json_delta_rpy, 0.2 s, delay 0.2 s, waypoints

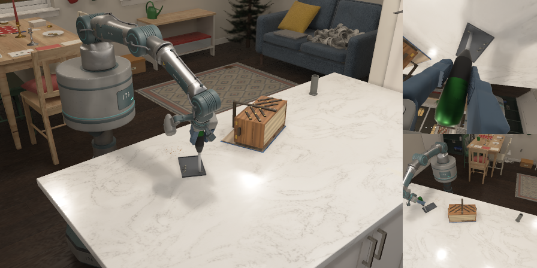R 607 -273 915, -35 42 -84, -77 -64 0, 36. Base. Camera 1124 -1556 1674, -31 83 -47, 94 35 -1

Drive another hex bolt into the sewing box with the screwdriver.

{"arm": {"position": {"x": 3.6, "y": 4.9, "z": 12.7}, "rotation": {"roll": -2.0, "pitch": 2.8, "yaw": -15.0}, "grip": 0.00}, "base": {"forward": -0.3, "left": -0.5, "turn_left": 0.0}}
